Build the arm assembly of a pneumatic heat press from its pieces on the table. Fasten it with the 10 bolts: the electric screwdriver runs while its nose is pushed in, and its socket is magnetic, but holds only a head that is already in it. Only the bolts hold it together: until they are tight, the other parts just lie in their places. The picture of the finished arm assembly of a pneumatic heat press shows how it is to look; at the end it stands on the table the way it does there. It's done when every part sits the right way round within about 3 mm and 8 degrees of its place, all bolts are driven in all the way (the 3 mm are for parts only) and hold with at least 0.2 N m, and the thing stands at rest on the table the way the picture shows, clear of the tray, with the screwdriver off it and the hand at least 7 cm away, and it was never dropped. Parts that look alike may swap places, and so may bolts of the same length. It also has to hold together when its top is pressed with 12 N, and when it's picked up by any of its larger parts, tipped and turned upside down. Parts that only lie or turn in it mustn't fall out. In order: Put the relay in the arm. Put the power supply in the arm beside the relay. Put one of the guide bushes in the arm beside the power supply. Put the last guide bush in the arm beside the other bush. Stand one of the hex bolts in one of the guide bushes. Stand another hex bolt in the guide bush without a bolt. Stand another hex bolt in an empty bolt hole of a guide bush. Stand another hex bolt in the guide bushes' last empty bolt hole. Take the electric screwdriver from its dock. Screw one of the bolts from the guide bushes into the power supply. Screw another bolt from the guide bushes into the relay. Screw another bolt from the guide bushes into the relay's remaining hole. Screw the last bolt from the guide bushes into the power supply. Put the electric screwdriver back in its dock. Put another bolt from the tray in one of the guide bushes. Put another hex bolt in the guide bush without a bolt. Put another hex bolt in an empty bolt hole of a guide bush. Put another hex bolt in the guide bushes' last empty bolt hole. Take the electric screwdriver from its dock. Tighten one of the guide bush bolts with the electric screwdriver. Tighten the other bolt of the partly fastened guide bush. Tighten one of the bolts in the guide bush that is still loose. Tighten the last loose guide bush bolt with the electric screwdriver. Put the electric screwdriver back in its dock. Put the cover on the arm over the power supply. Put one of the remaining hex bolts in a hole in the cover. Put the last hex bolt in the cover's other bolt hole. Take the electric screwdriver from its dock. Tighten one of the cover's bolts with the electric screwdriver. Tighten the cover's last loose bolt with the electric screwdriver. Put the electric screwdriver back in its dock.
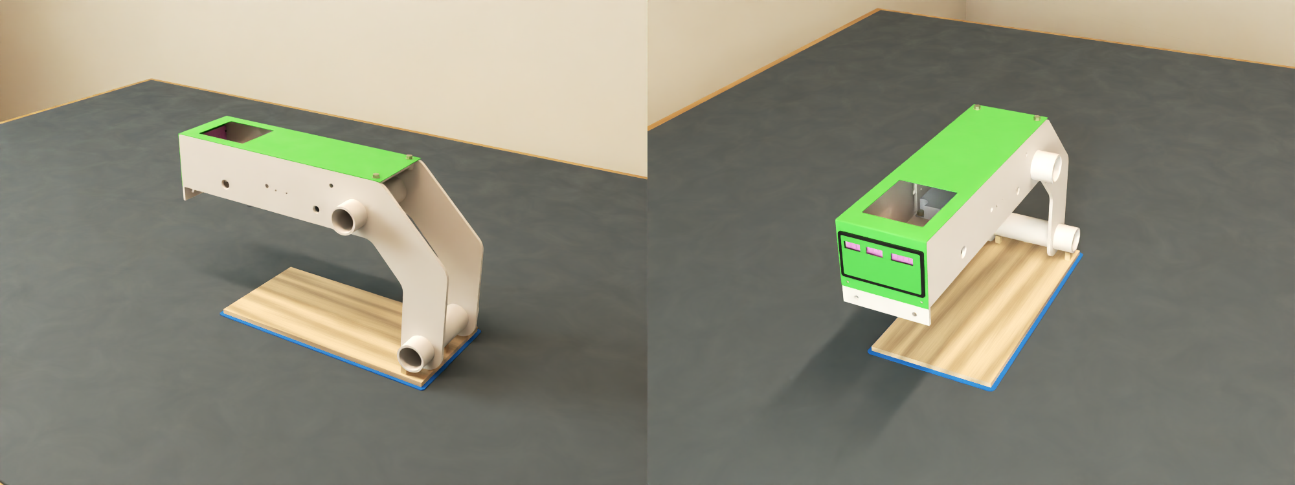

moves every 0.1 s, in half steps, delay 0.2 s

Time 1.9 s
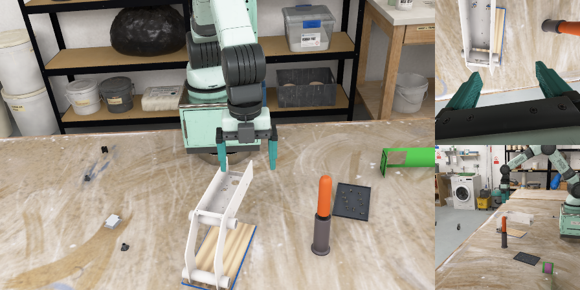C532 R507632434500600500600500496094e494538506

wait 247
R496502502
R479506510504500500500
R458512520508500499496
R432522530512500499500
R417526537514498501494
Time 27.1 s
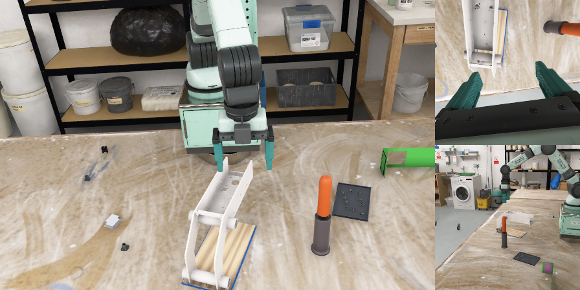C532 R502634436500600503600500496094e492538506

R411528542514498501500
R409526544516500499500
R410528548516500499500
R412530552516498501495
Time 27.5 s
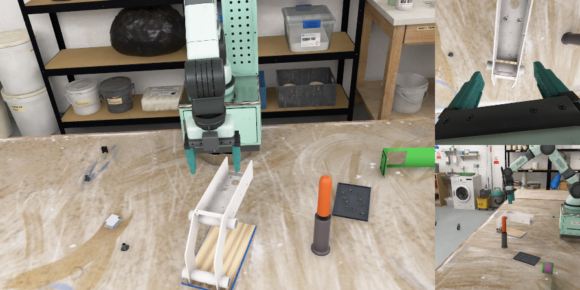C532 R484640445501599514600500497088e484538506

R412530554516498501500
R413528556516500501500
R417526557516500501500
R419526561516498501496
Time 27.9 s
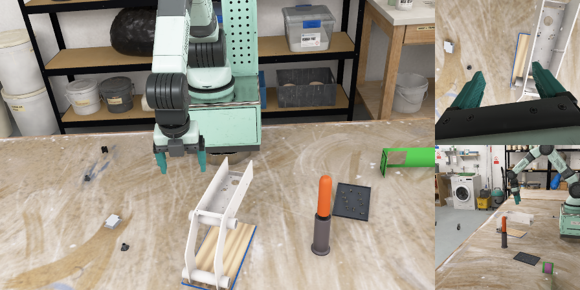C532 R465646456501597525600500497083e476539505

R421526563514498501500
R421528565514500501497
R421530565516500501500
R424530569516500499500
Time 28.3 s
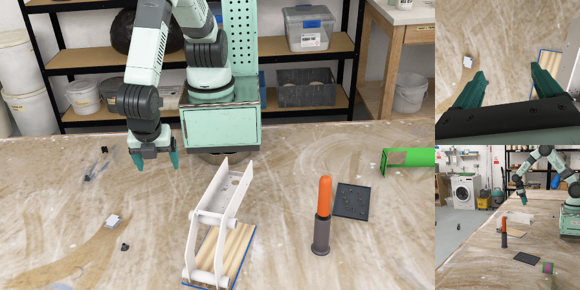C532 R448652470501594535600500498076e469541504

R424528573516498501500
R428526573516498501496
R430526574516500501500
R431526578516500501497
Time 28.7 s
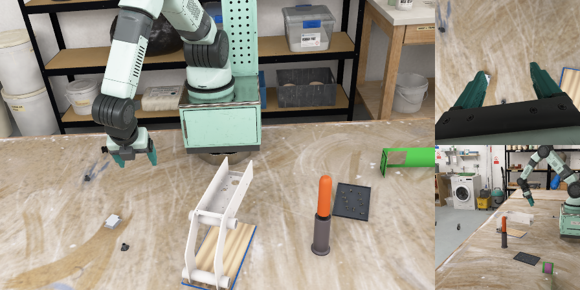C532 R432658485501589546600500499072e461544503

R433526580516498501500
R437528578516498501500
R435528582516500501500
R441528581516498501496
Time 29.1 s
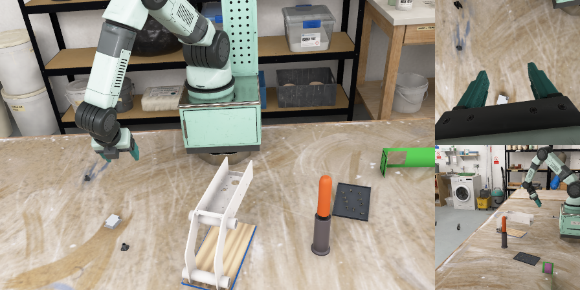C532 R417664502501582557600500500069e452549501

R443528583516498501500
R443526583516498501497
R443526587516500501500
R449526587516500501500
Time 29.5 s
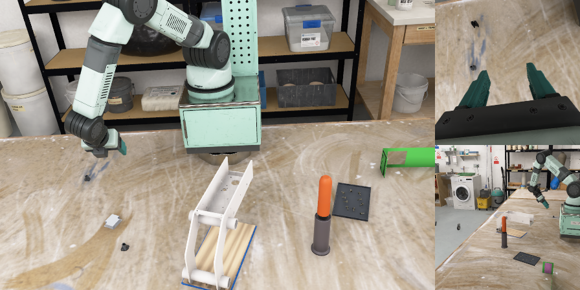C532 R404670520500575566600499500062e443556500

R454528588516498501500
R456528590516498501495
R456528592516498501500
R458528592516498503497
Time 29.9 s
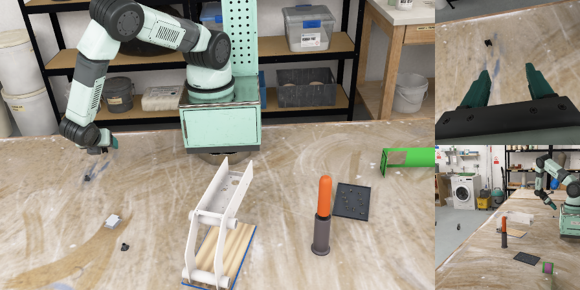C532 R394676539500567575600499501057e434566500

R460530596518498502500
R466530593518498500500
R468532591518498500500
R471534581514498501500
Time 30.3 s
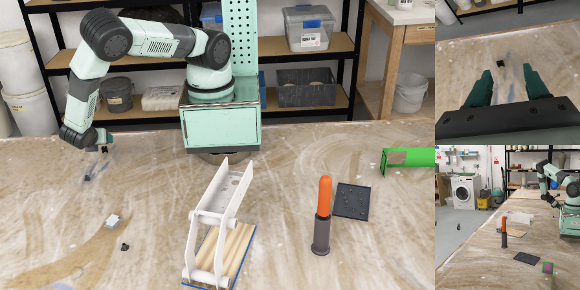C532 R386682559499556583600499502054e425578500

R480538552508498501500
R492540523504500502503
R498532504
R500520500
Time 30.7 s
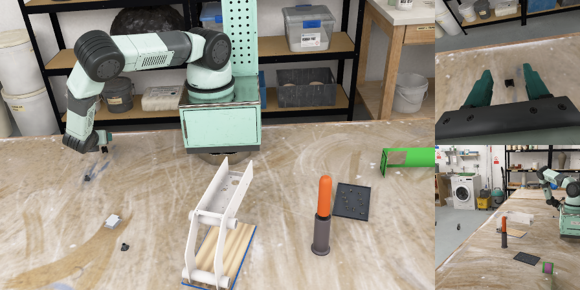C532 R381690571498550587600500502054e419590501

R500510498500500500495
R500506498
hold
hold
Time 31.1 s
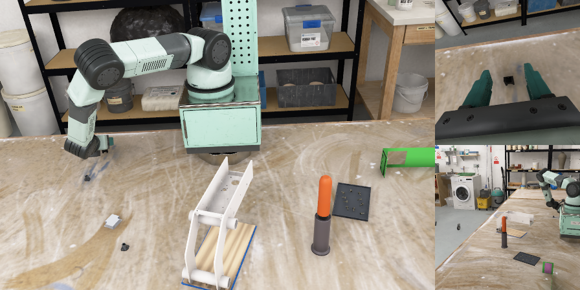C532 R381693571498550587600500502052e419593501

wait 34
R500506500500500500484
R498518500500504500500
R498528500500504500481
R498526500
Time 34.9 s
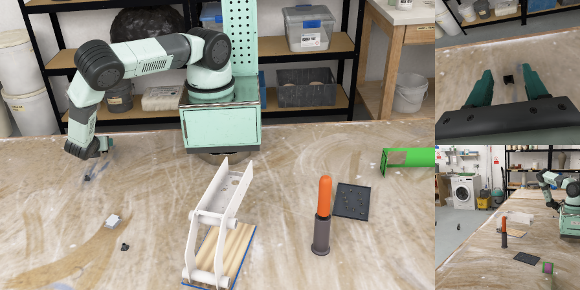C532 R381695571499550587600500501047e418595501

R498520500
R498516500
R500510500
R500506500
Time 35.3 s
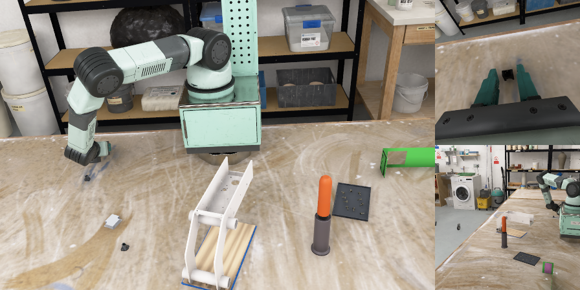C532 R381700571500550587600500500033e417599501

R500504498500502500503
hold
R500500500500500500497
hold
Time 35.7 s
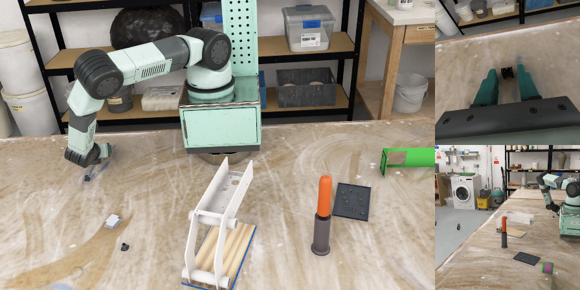C532 R381700571501550587600500499036e416600502

hold
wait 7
R500502500
R500504500
R500506500
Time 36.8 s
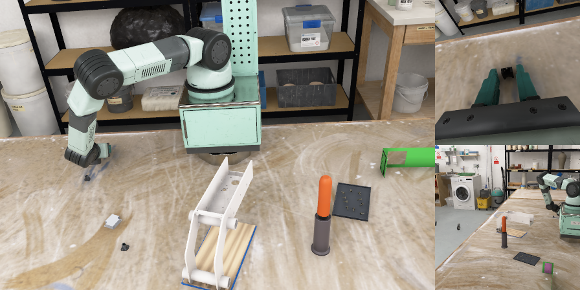C532 R381700571500550587600500500032e416600502

R500506500
R500506500
R500506500
hold
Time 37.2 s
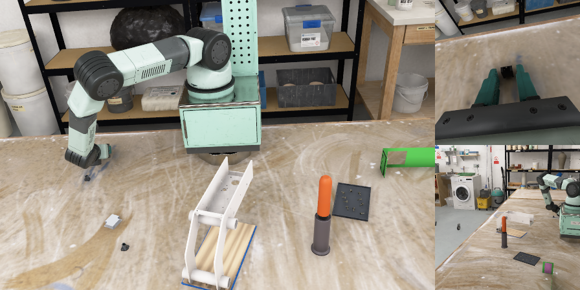C532 R381702571500550587600500500032e416601502

R500500500
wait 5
R500500500500500500468
hold
hold
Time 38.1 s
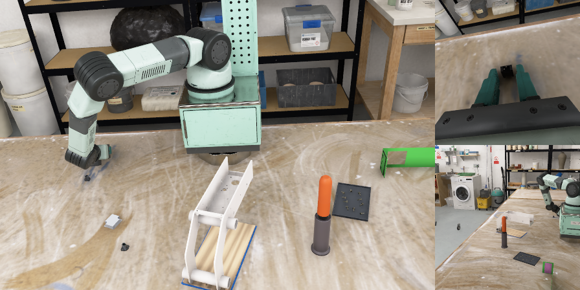C532 R381702571500550587600500500032e416601502

hold
hold
R500492500
R502482500
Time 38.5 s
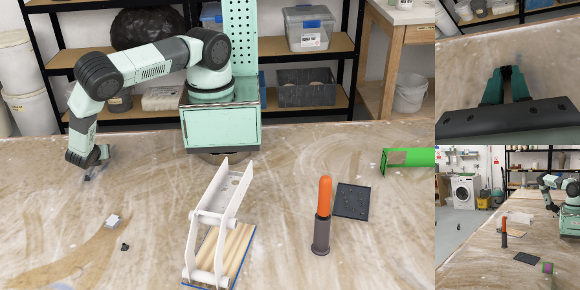C532 R381702571500550587600500500018e416601502

R500476500
R500478500
R500486500
hold
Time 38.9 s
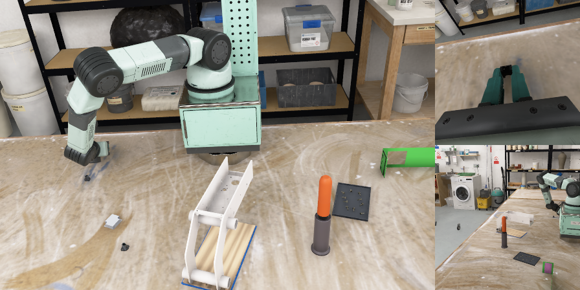C532 R381698571500550587600500500018e417598501

hold
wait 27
R500498498496500500500
R503486484480506500500
R505476465462510501500
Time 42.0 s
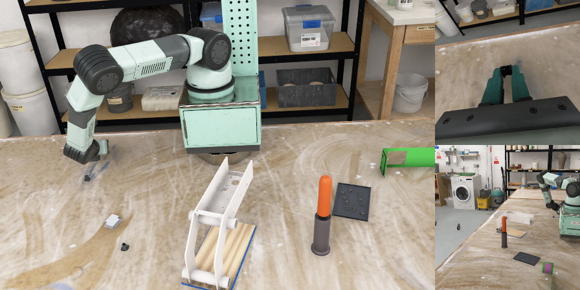C532 R381697571500550587600500500018e417596502

R507480441448514503500
R511490421440516503500
R512498407438518505500
R511504399438518507500
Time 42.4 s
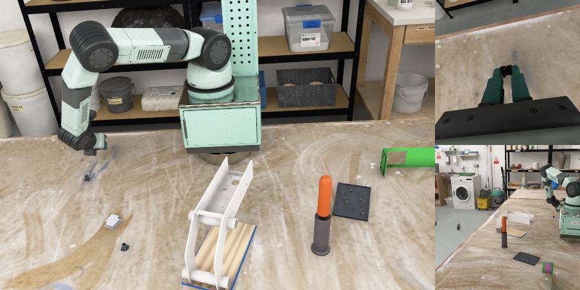C532 R382693562505573568600500492018e415575513

R511508393439518509500
R512510387439518513500
R510510387439516515500
R510508385439516515500
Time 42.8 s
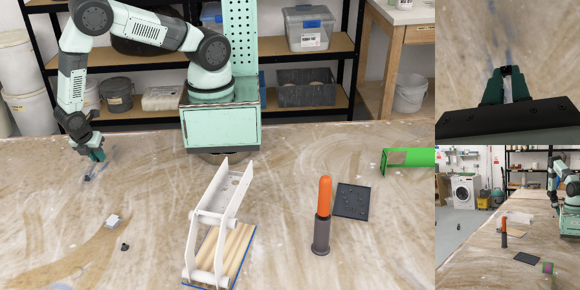C532 R385694540506596529598500479018e413562528

R508504387439516517500
R508504387439516519500
R508504389440516521500
R505504395444516521500
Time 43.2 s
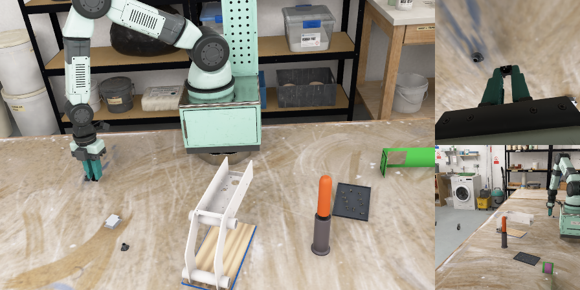C532 R386695516494599486595501468018e409561544

R504512427459512516500
R502524458475508508500
R503526484
R502520496
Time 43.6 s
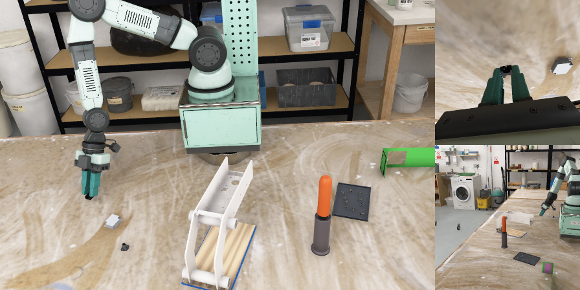C532 R387697497479587455591500458018e401571553

R500512500
R500508500
hold
hold
